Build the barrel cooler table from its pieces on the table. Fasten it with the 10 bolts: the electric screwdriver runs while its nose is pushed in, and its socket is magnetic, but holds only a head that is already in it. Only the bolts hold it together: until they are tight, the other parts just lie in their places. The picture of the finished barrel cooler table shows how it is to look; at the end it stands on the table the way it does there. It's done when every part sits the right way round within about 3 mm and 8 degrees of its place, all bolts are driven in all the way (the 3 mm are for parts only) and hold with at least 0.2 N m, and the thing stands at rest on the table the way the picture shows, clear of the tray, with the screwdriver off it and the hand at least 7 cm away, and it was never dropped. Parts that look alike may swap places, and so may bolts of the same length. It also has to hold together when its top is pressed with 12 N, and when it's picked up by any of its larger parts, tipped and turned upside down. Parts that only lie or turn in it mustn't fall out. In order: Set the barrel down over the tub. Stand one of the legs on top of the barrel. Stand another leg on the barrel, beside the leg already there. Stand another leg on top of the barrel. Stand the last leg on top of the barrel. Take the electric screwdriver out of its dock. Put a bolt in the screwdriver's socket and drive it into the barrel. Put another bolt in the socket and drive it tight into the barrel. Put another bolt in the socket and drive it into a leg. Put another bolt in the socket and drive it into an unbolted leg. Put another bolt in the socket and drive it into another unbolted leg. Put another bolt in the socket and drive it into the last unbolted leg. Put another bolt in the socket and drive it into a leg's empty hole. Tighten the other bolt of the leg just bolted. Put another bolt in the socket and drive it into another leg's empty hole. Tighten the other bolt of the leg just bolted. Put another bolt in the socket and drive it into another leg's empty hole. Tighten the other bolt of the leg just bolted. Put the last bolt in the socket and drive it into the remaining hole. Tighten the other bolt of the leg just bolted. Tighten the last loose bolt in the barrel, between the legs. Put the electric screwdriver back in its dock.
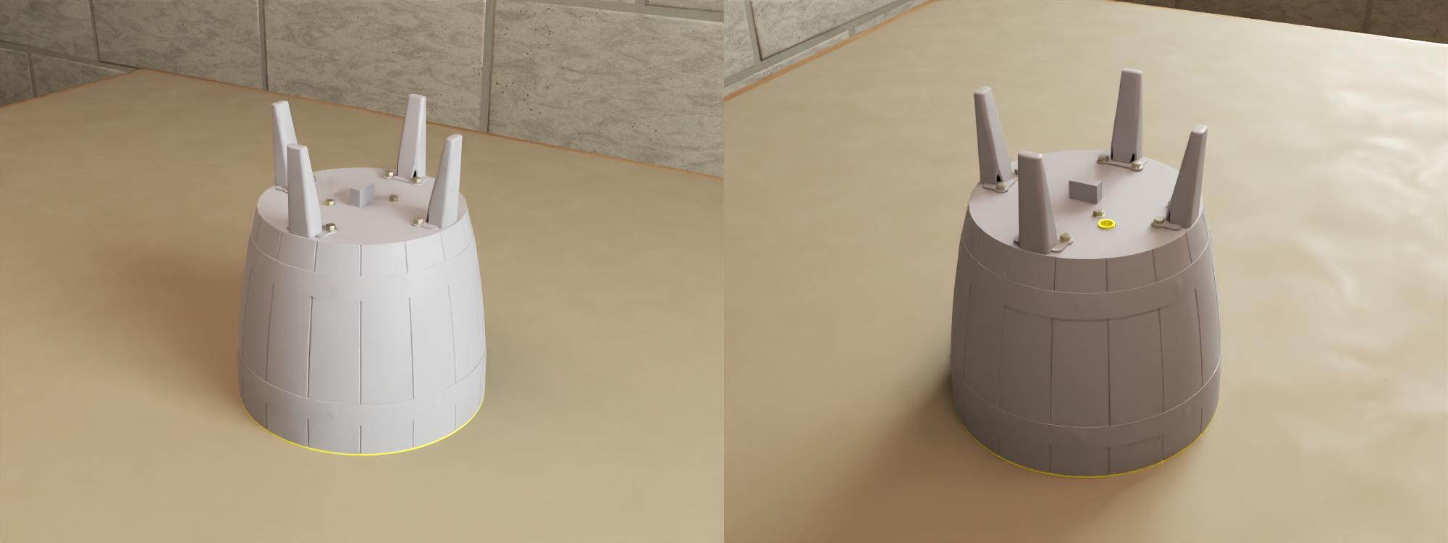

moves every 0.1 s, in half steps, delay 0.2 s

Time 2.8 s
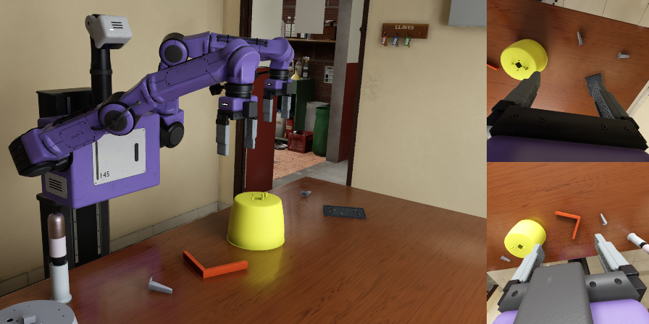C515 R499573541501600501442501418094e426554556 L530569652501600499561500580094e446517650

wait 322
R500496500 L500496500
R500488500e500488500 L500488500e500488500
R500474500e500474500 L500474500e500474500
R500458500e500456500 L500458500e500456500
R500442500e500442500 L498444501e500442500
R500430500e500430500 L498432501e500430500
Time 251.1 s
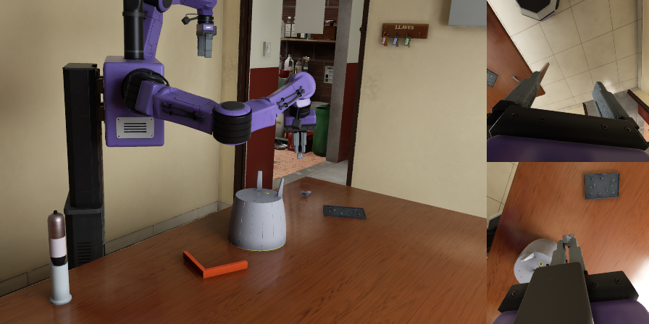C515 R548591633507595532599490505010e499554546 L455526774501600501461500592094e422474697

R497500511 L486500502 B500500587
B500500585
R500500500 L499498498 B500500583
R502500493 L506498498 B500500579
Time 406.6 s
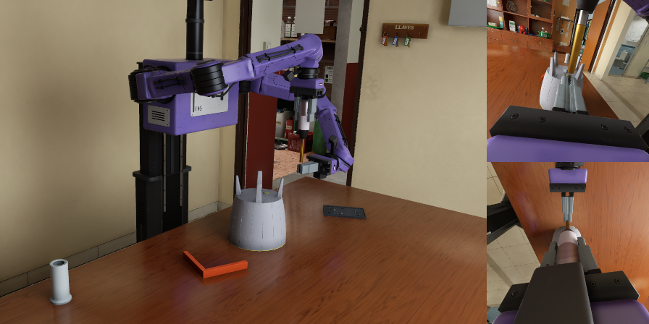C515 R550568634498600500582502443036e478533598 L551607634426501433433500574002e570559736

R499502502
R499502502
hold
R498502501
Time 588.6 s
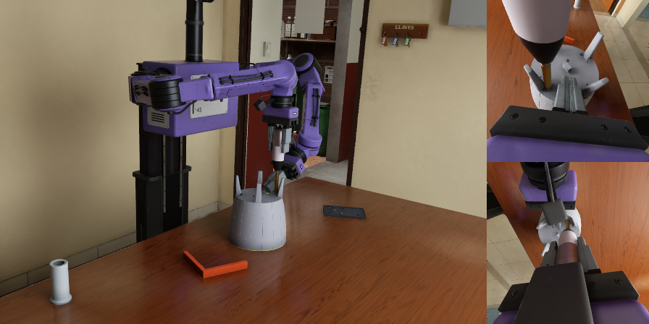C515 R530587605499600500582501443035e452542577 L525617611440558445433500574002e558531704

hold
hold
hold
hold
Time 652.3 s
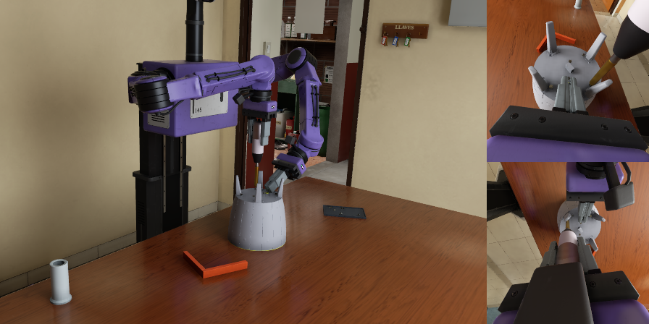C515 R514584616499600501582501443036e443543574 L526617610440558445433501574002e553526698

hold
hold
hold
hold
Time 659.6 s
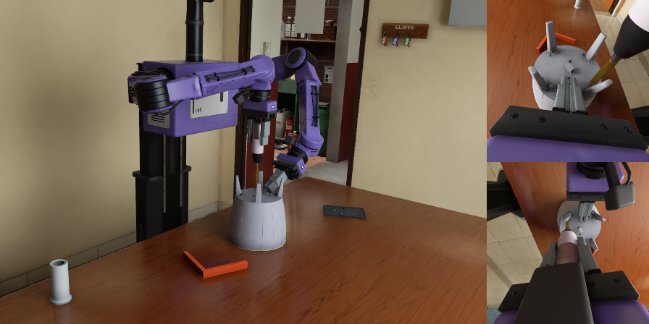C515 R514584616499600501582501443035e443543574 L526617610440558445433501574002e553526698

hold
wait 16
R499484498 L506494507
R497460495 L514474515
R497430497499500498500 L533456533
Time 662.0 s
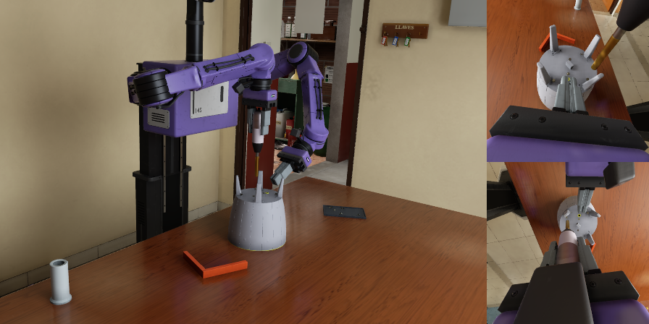C515 R514574615500600501582501443035e443539575 L531610615440558445433501574002e554521702

R609470552506498482500e586504536 L604452541538506504500
R612482556504500493500 L601454532547506504500
R609490561501502502500 L600458528550506501500
R602494560497504511500 L597464531549504500500
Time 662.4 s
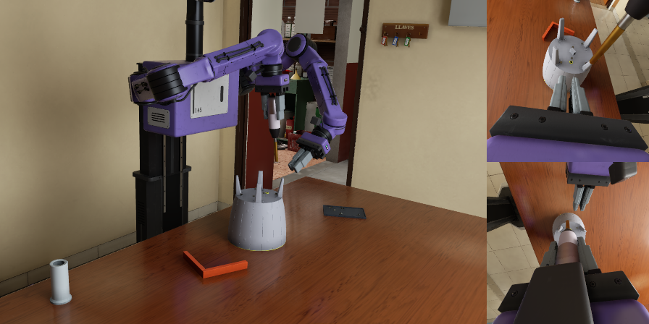C515 R530565622510599504583494444035e456535580 L549601623438565457435486574011e552514706

R595496556493504514500 L593470534551504497500
R578498544494502516500 L591478538550502495500
R560498532493502514500 L589484541549500491500
R538498519 L584494546548498487500
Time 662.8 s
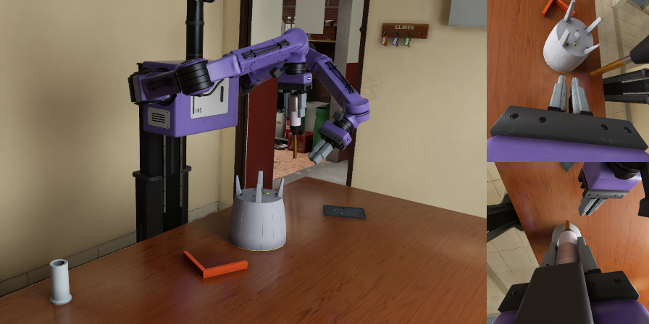C515 R545564630504600503582498443035e468532589 L562596627437573475436469571011e551517702

R520498511 L580504552547498484500
R506500507 L573518559546496480500
R501502504 L567532565543492474500
L560546571539488469500
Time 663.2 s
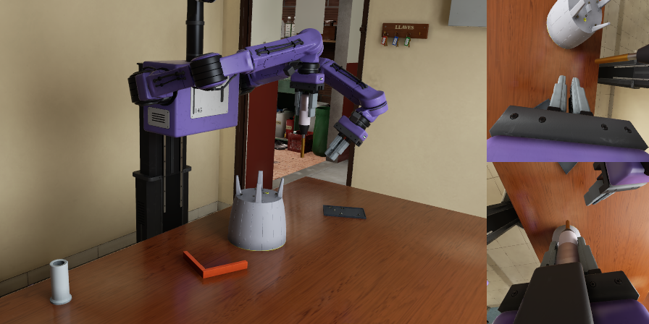C515 R551564634499600500582501443035e477528599 L576595634442581495433456560011e552525698

R499504502 L555560575533486467500
L545572579525482462500
R498504501 L538586583519480460500
L530594583512476458500
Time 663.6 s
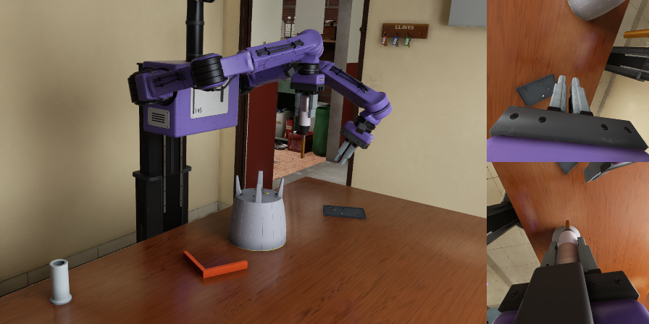C515 R551565634499600500582501443035e477529599 L586604647457590510421458545011e551526696

L521600581506476459500
L514604579500474459500
L509608576494474460500
L504608571490474461500
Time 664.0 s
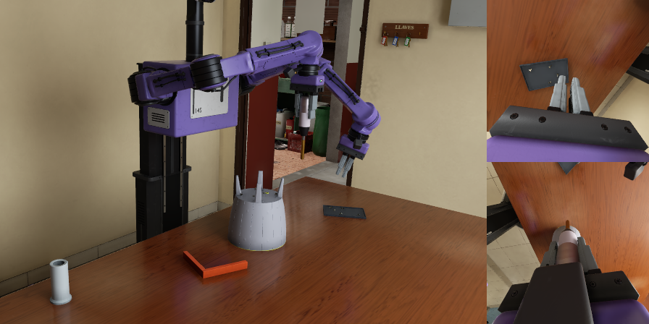C515 R551566634499600500582501443035e477529599 L590617658474596511410472533011e548520696

L499606566488474464500
L496600555491478471500
L497592538494484479500
L499576521
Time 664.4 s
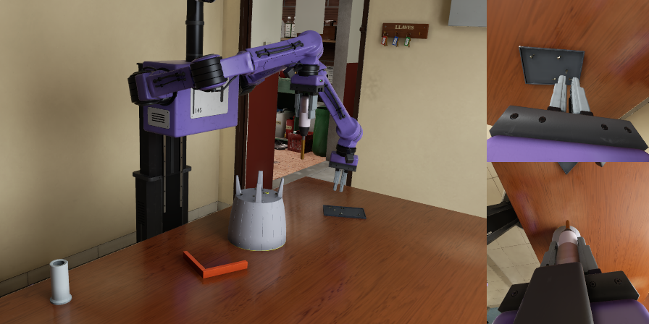C515 R551566634499600500582501443035e477529599 L590635669493600503402492520011e546517696

L498560509498496494500
L499538502
L498522501
L498512501
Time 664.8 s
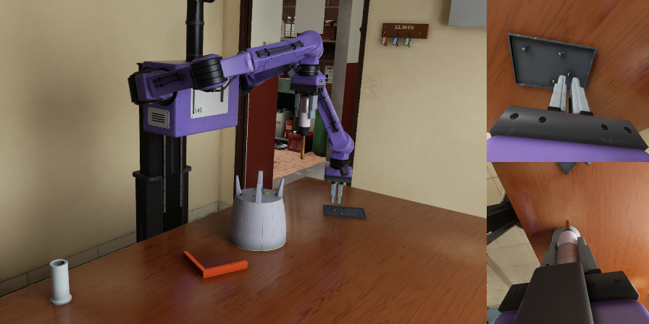C515 R551566634499600500582501443035e477529599 L590647673500600501401499515011e547523694

L500506500
L500506500
L500506500
hold
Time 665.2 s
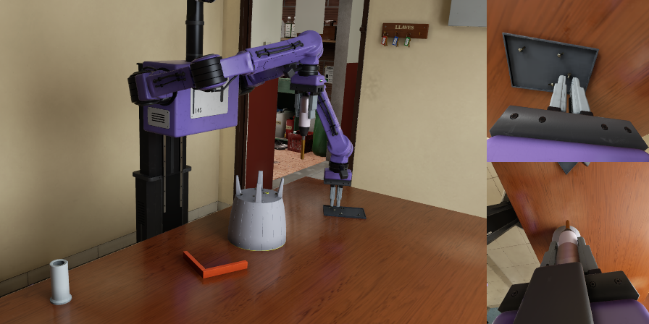C515 R551566634499600500582501443035e477529599 L590649673500600501401500515011e548525694

hold
hold
hold
hold
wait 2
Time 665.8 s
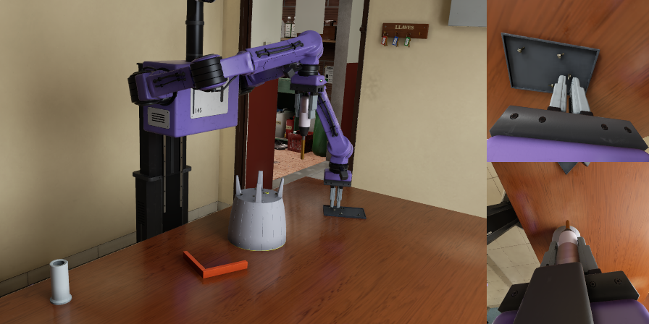C515 R551566634499600500582501443035e477529599 L590650673500600501401500515011e548526694

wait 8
L499500496
L498502492
L495502489
L495502487
L495502487
L496502486
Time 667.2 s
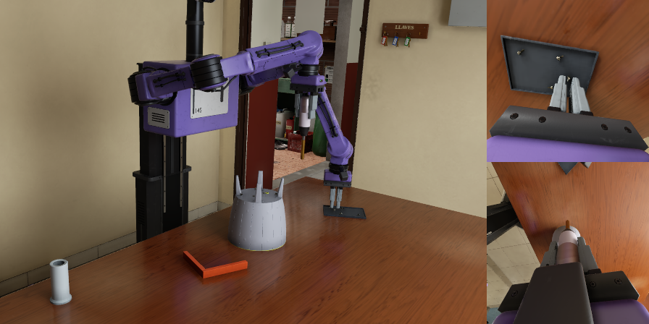C515 R551566634499600500582501443035e477529599 L590650672500600501401500515011e548526693

L497502488
L498502492
L499504496
L499506498
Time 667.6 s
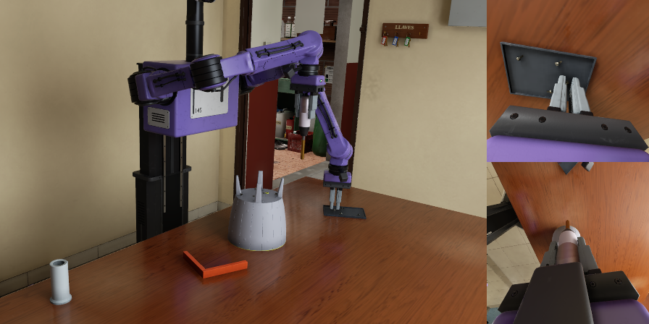C515 R551566634499600500582501443035e477529599 L589650670500600501401500515011e547527692

L500506500
L501506502
L501506502
hold
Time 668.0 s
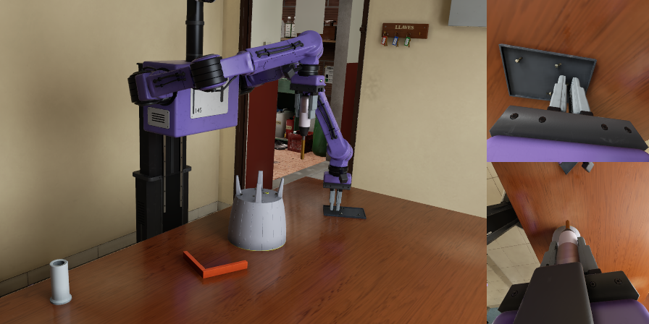C515 R551566634499600500582501443035e477529599 L589651670500600501401500515011e547528692

L498504501
L498504501
L498504501
L500504500
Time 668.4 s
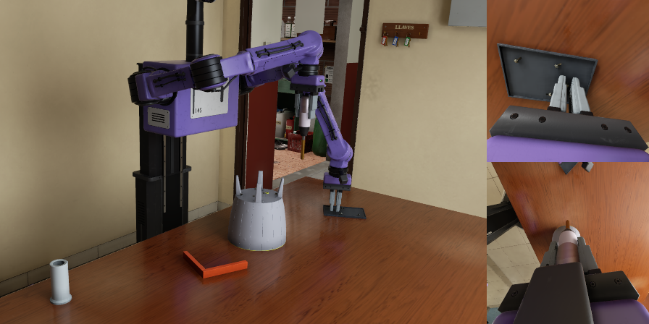C515 R551566634499600500582501443035e477529599 L589652670500600501401500515011e548529692

hold
L500502500
hold
hold
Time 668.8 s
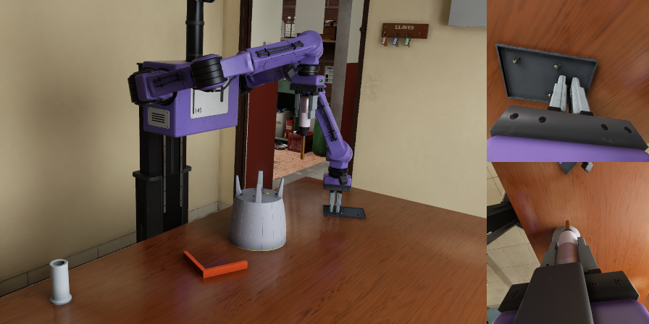C515 R551566634499600500582501443035e477529599 L589653670500600501401500515011e548529692

hold
hold
hold
hold
hold
hold
hold
L500502500
hold
L498504501
hold
hold
L500500500
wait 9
L500500500500500500497
L500500500500500500509
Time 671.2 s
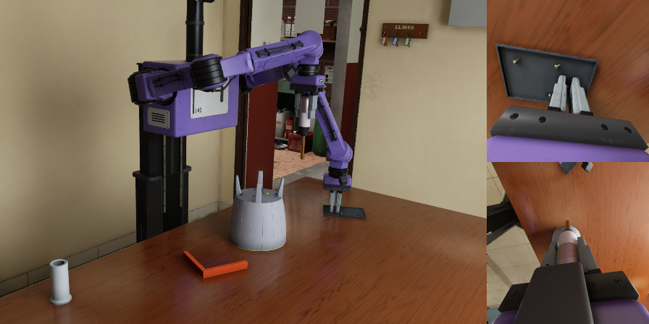C515 R551566634499600500582501443035e477529599 L589653670500600501401500515011e548529692

L500500500500500500497
L498500501500500500497
hold
hold
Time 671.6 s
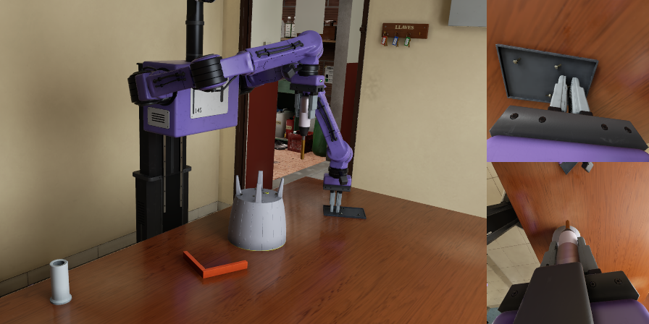C515 R551566634499600500582501443035e477529599 L589653670500600501401500515006e548529692

hold
hold
hold
hold
L500500500
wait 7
L496498493
L490494484
L486494479
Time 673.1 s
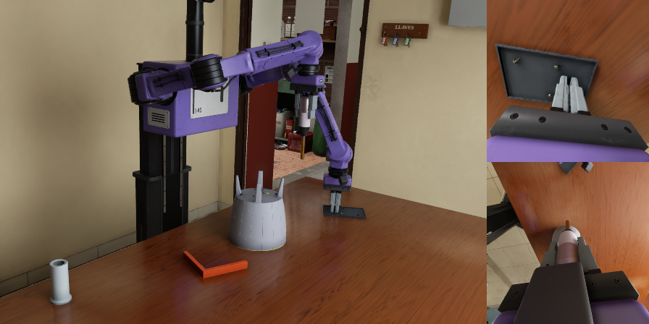C515 R551566634499600500582501443035e477529599 L589653670500600501401500515006e548529691

L486496477
L489500482
L493504489
hold
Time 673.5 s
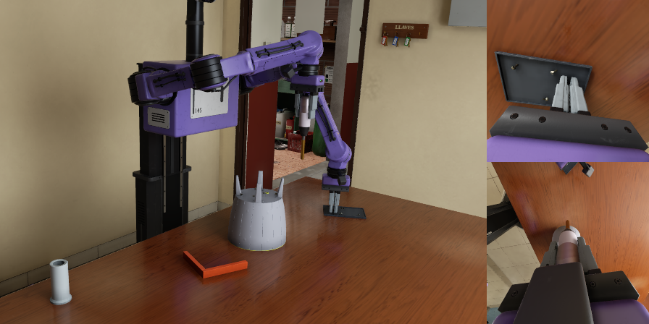C515 R551566634499600500582501443035e477529599 L587652667500600501401500515006e546529690

hold
hold
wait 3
L500500500500500500506
hold
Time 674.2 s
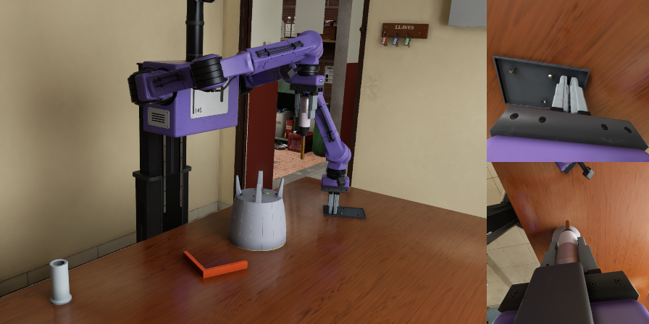C515 R551566634499600500582501443035e477529599 L587653666500600501401500515006e546530689

hold
hold
hold
hold
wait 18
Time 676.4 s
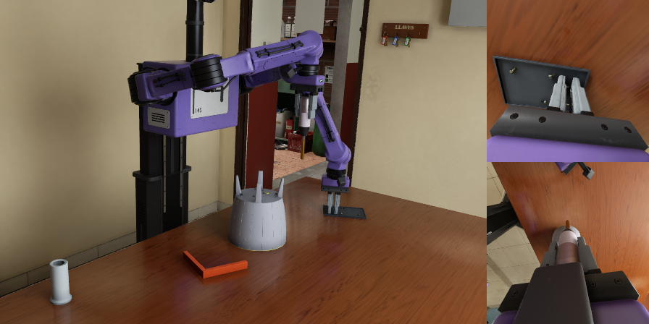C515 R551566634499600500582501443035e477529599 L587653666500600501401500515012e546530689

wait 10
L500498500500500500497
L502486501500502500500
L505474503502502499500
L506472515506502498500
L503478528510498497500
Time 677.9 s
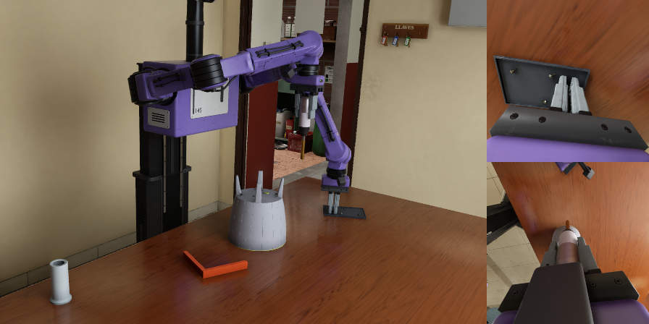C515 R551566634499600500582501443035e477529599 L587652666500600501401500515008e546529689

L500490533512498497500
L501498527
L500502516
L498506509
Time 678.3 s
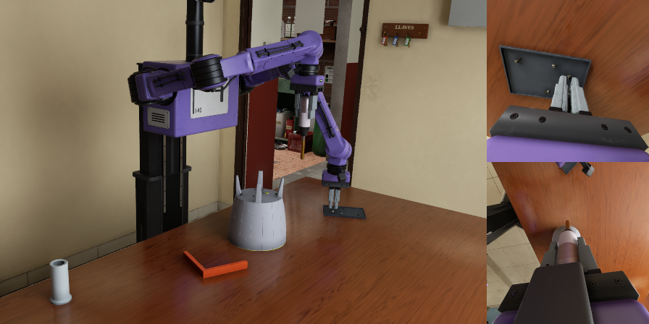C515 R551566634499600500582501443035e477529599 L587649669501600506401500515008e544527689

L499506502
L498506501
hold
hold
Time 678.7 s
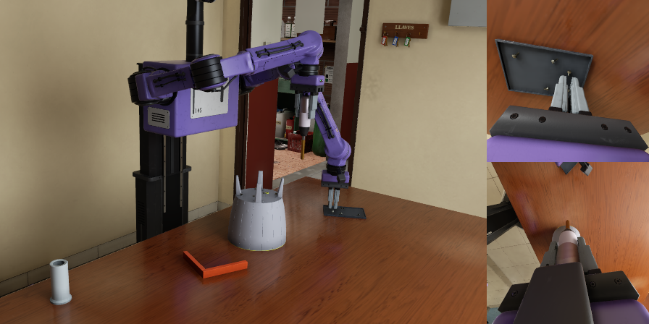C515 R551566634499600500582501443035e477529599 L587650671501600507401500515008e544527688

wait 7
L500500500501498502500
L498502501502490501500
L498504501502482501500
L498506499502482499500
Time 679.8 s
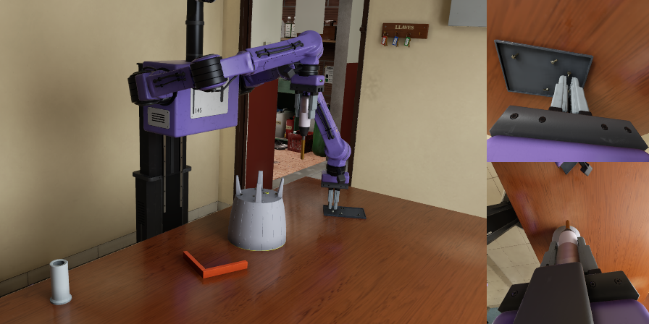C515 R551566634499600500582501443035e477529599 L587650671501600507401500515008e544527688

L498506501500488500500
L500506500
hold
L500504500
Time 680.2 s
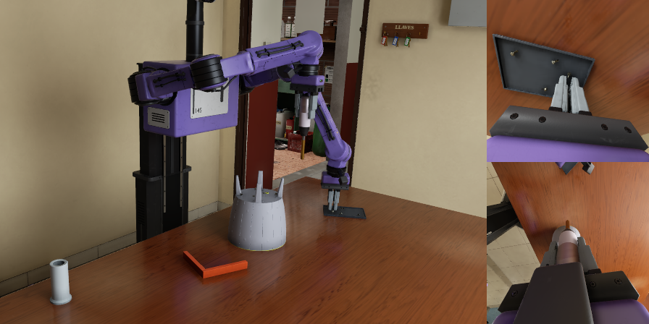C515 R551566634499600500582501443035e477529599 L587651671500600508400499506008e543529687

L500504500
L498506501
hold
L499504502
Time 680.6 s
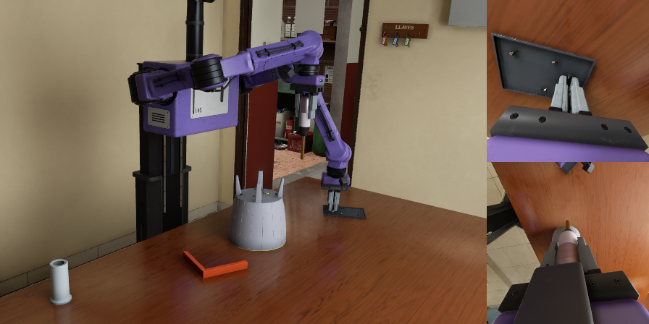C515 R551566634499600500582501443035e477529599 L587652671500600508400499506008e544529688

hold
L498502501
L498502501
L500504500
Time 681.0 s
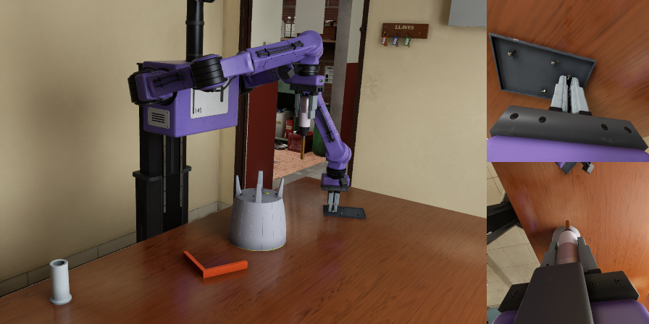C515 R551566634499600500582501443035e477529599 L587653671500600508400499506008e544530687

hold
L500500500
hold
hold
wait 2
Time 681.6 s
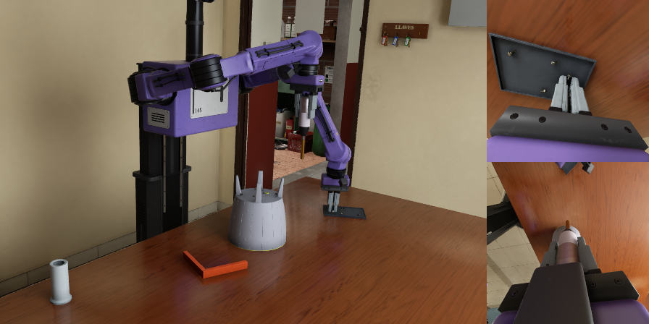C515 R551566634499600500582501443035e477529599 L587653671500600508400499506008e544530688

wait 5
L498500501500500500497
hold
hold
hold
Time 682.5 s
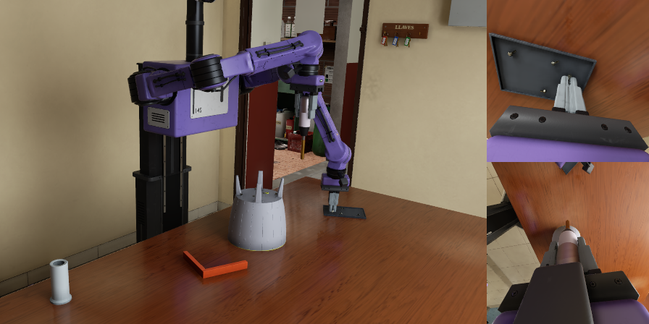C515 R551566634499600500582501443035e477529599 L587653671500600508400499506002e544530687

hold
L500500500500500500496
hold
hold
L500500500500500500509
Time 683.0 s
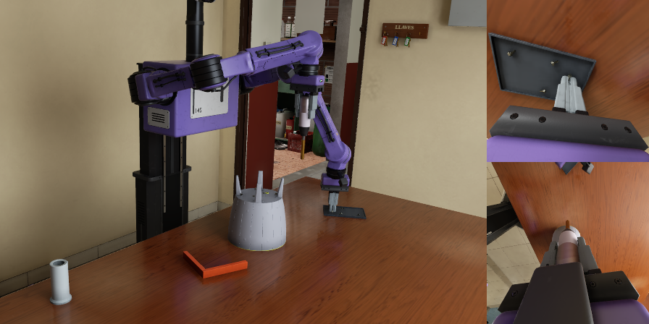C515 R551566634499600500582501443035e477529599 L587653671500600508400499506002e544530687

hold
hold
hold
L500500500500500500509
